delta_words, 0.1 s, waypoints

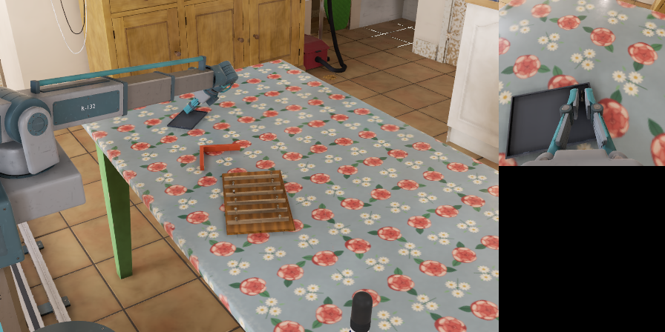R -239 892 2000, -63 70 33, 46 0 89, 11. Base. Camera 914, -1 50 87, 100 2 0

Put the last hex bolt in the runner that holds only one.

R down 1 away 1 tipaway 0 close 6 B500500500
